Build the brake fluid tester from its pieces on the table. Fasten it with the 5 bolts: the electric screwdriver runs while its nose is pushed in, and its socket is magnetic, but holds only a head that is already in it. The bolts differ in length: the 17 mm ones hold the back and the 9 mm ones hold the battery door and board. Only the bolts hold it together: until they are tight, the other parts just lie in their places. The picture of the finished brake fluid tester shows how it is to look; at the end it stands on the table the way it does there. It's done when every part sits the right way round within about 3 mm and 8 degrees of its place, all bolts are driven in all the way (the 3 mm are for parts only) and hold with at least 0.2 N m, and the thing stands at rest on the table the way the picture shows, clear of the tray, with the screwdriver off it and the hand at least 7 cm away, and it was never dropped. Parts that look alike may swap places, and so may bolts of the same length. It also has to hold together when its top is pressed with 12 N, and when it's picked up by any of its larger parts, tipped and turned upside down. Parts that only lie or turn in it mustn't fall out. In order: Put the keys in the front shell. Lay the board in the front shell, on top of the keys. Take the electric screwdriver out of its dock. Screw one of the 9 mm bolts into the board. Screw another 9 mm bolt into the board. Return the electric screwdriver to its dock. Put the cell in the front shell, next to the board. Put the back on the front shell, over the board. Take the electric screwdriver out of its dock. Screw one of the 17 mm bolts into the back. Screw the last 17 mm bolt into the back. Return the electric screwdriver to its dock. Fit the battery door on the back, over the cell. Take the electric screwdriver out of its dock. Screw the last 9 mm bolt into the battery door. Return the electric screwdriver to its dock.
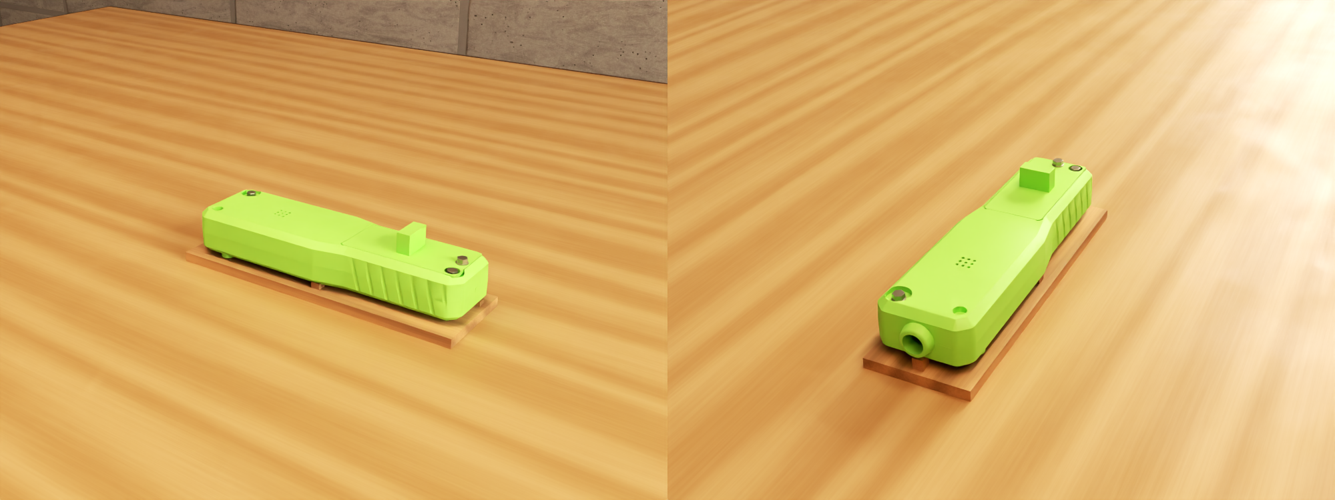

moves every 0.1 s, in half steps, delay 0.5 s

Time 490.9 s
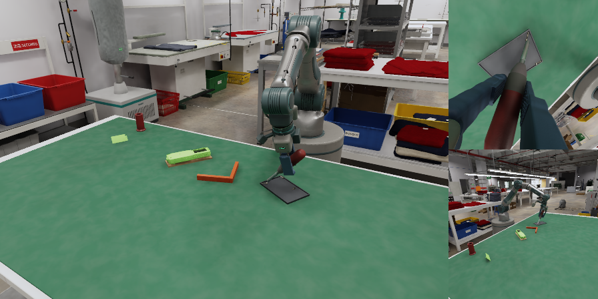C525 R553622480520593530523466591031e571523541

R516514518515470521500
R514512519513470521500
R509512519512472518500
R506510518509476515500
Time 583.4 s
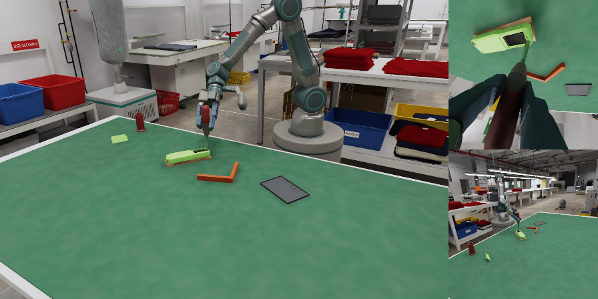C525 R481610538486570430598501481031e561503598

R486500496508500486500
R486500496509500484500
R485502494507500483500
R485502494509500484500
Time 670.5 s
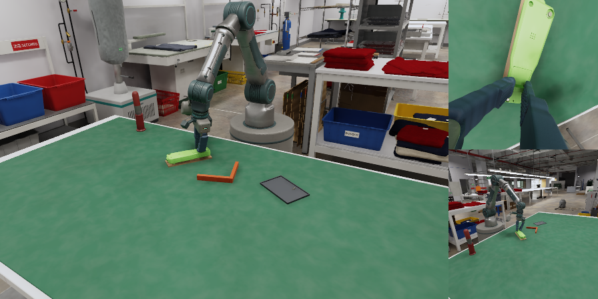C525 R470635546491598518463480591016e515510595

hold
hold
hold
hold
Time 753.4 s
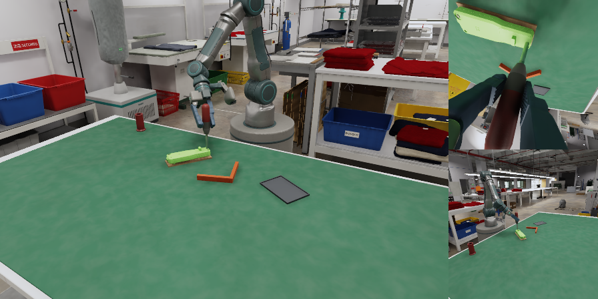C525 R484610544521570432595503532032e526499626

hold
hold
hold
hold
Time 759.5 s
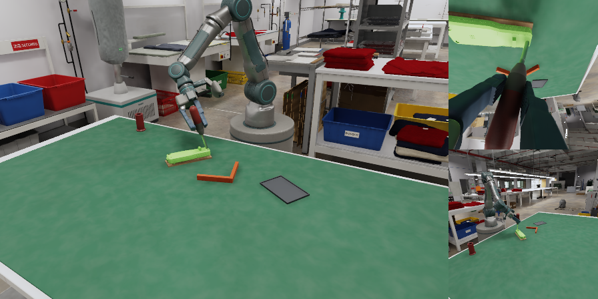C525 R476609541542569441591471531032e510504618

R494498498503500493500
R497492497
R499486497
R498482499
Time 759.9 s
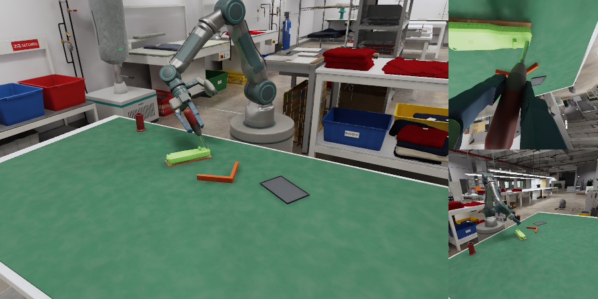C525 R473609540550566444587459529032e504507614

R498482499
R497486501
R500490500
hold
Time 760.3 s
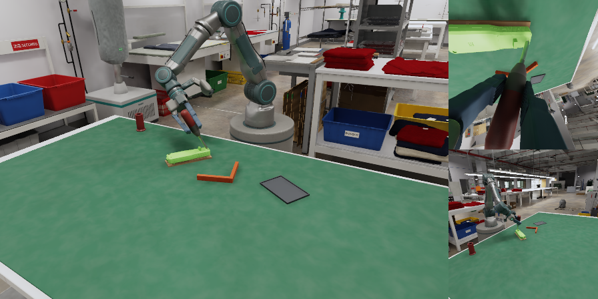C525 R471608539552565445585456528032e502508613

R502496501
hold
hold
R502496501500500500500
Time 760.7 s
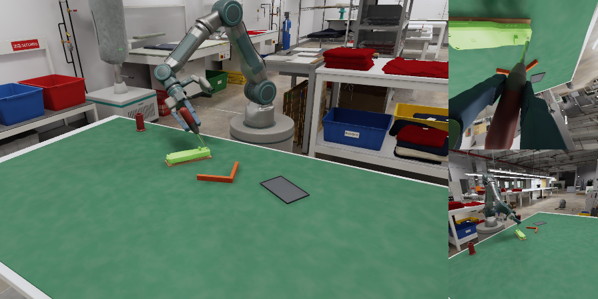C525 R471606539552565445585456528032e502508614

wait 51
R503482503
R500466504
R486448518498500504500
R469442532498502506500
R451450555497504507500
R440468570496504509500
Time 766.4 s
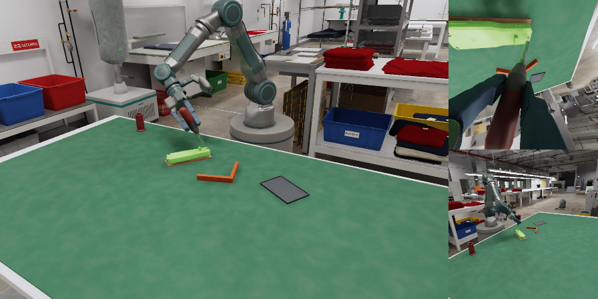C525 R471605539552565445585456528032e503507614

R433482580495504511500
R432486584497504512500
R433490582497504512500
R434492579497504512500
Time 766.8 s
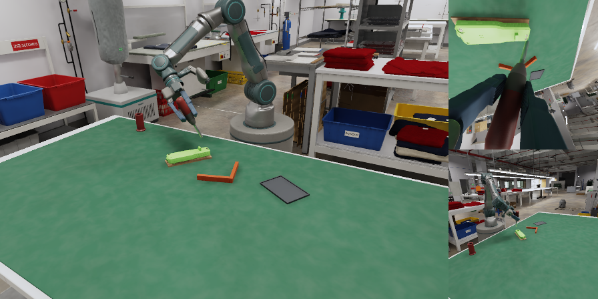C525 R465595545549566443587459528032e506505619

R434492579497504512500
R435490581497504512500
R437494582497504512500
R438498580497504512500
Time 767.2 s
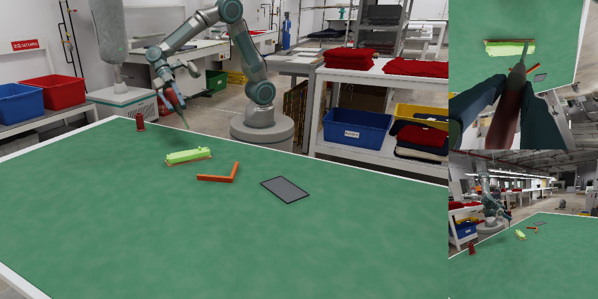C525 R451593562543567440590466526032e503505625

R437496578497504512500
R436492575496504514500
R436490575496504514500
R437488578497506512500
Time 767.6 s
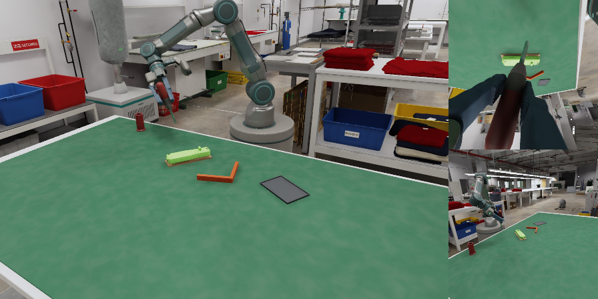C525 R437591578536569437593474524032e499506631

R437488578497506512500
R437488578497504512500
R436492579499504513500
R433494582499504513500
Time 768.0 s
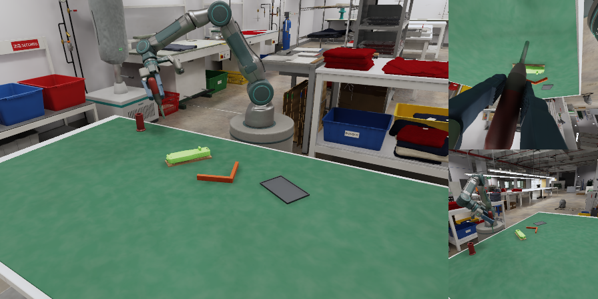C525 R424591593528570434596482522032e493509637

R436496579497504512500
R438498574497504512500
R450500561498504510500
R460498548498504510500
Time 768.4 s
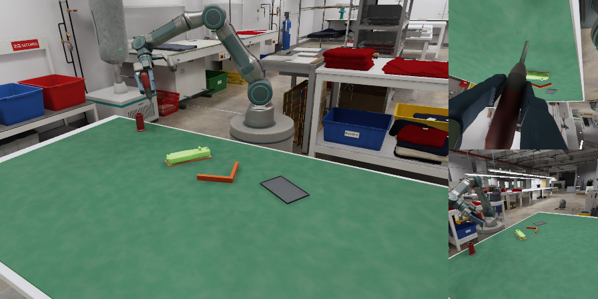C525 R410589609521571432598490519032e486513644

R471496533
R480494522500502504500
R491496511
hold
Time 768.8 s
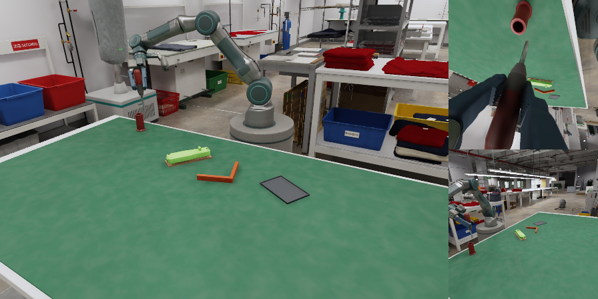C525 R397589624514571431598498517032e479520651

hold
hold
hold
hold
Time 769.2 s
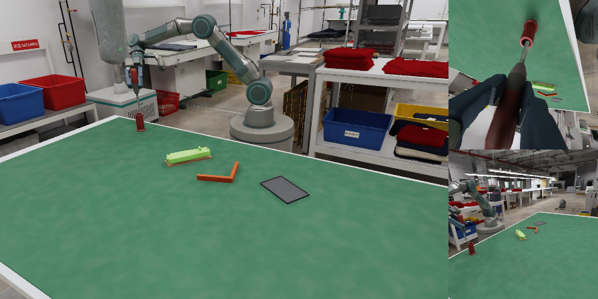C525 R393589630511571430599500516032e476523653

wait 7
R503496499
R503502493
R505508483
R505514474
R504518469
R504530476
R504542484
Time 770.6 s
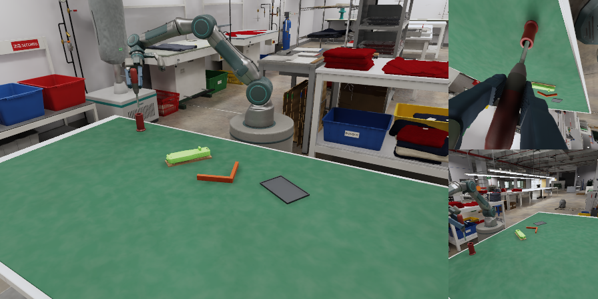C525 R392589629511571430599501516032e476523653

R502550494
R502556501
R504554502
R506546502
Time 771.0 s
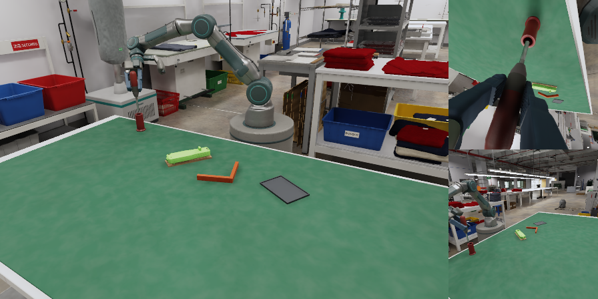C525 R393593624511571430599501516032e475522651

R506534502
R506526502
R504518502
R502514501
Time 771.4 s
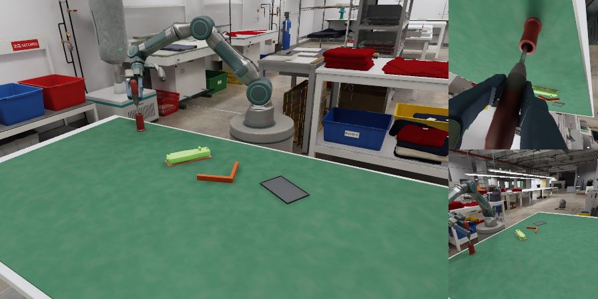C525 R393605622511571430599501516032e473525651

hold
hold
R504496502
hold
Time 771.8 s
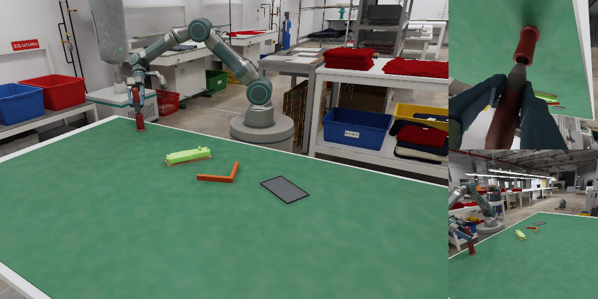C525 R393612622511571430599501516032e471527651

hold
hold
hold
R502498501
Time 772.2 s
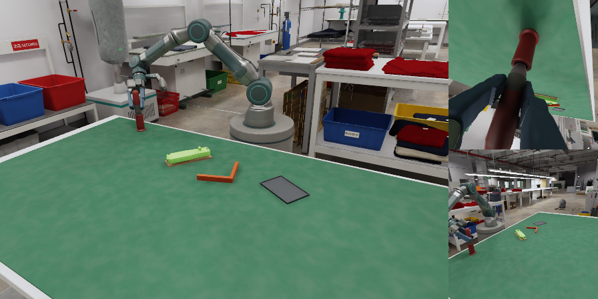C525 R393614622511571430599501516032e471527651

R502502501
R502504501
R502502501
R502494501
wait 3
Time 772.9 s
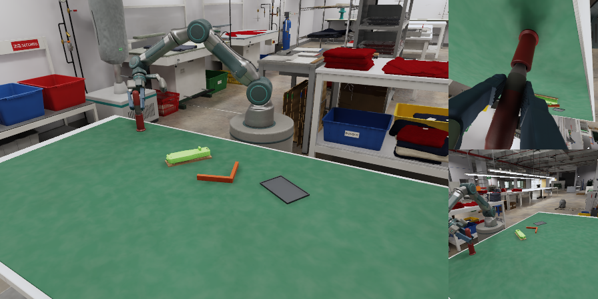C525 R393615623511571430599501516032e470528651

hold
hold
hold
hold
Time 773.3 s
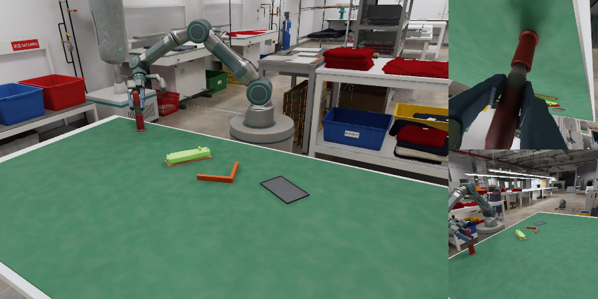C525 R393615623511571430599501516032e470528651

R503498499499500502530
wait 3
R502496505
R505492515
R506488526
R504484543
R498482556
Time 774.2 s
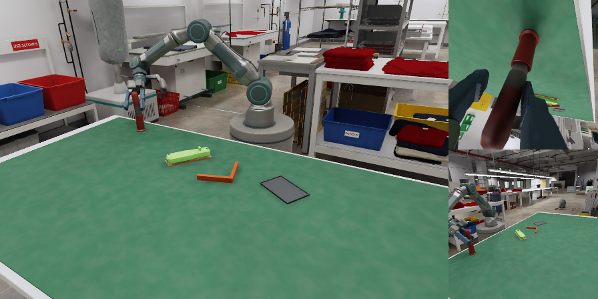C525 R393615622510571430599501516062e470528651

R494480565
R494478560
R493480552
R494484541
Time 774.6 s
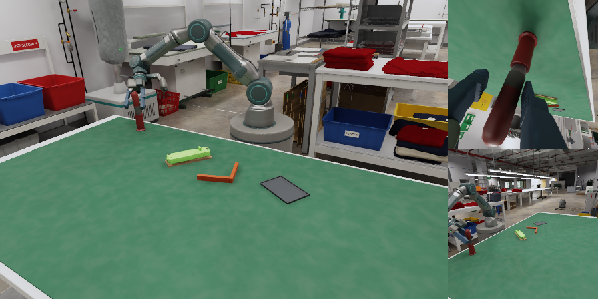C525 R394614626510571430599501516062e471527654

R496490529
R499492517
hold
hold
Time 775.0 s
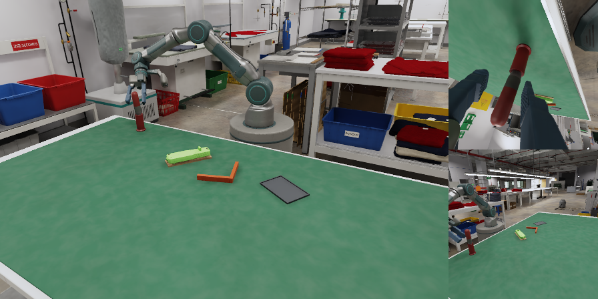C525 R392610638510571430599501516062e470530659

hold
hold
hold
hold
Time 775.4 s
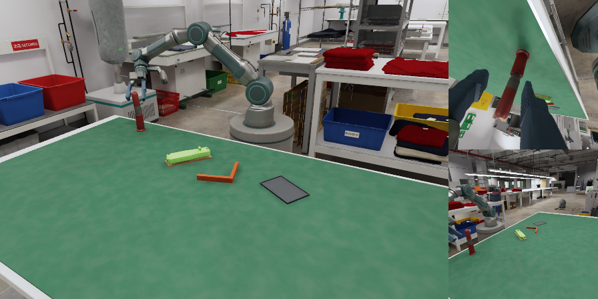C525 R391609643510571430599501516062e469531661

hold
hold
hold
hold
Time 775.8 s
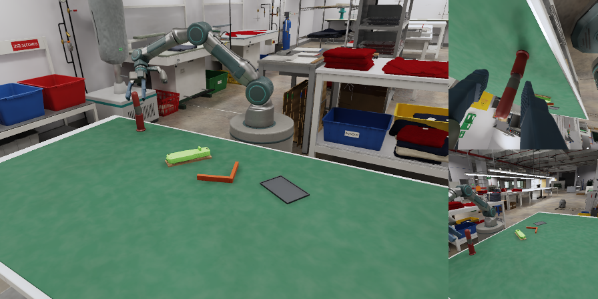C525 R391609643510571430599501516062e469531661

hold
hold
hold
hold
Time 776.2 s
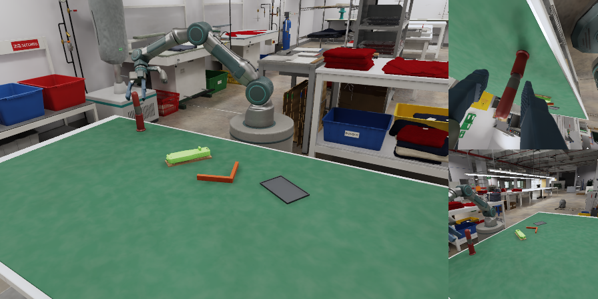C525 R391609643510571430599501516062e469531661

done
